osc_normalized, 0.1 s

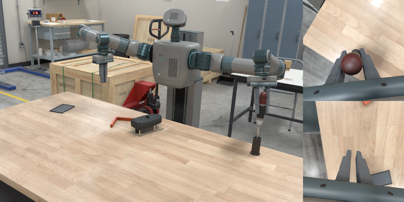R 481 -248 208, -1 0 -100, 98 -17 -1, 12. L 434 731 226, 25 21 -95, 64 -77 0, 33. Camera 1917 1129 730, -78 -54 -31, -58 81 3

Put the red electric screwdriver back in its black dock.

[0.000, 0.000, 0.000, 0.000, 0.000, 0.000, 0.81, 0.001, -0.003, -0.084, 0.000, 0.000, 0.000, 0.76]
